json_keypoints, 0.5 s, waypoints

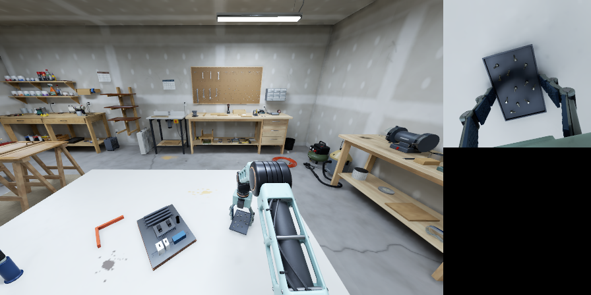R 641 23 23, 1 0 -100, -37 -93 0, 95. Base. Camera 14 135 719, 93 0 -37, 0 -100 0
{"arm": {"points": [639.8, 23.8, 143.5, 662.2, 76.9, 23.4, 619.3, -30.2, 23.5]}, "base": [0.0, 0.0, 0.000]}

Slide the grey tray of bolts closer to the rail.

{"arm": {"points": [451.6, 89.8, 148.1, 479.3, 134.3, 27.9, 423.8, 44.0, 28.3]}}
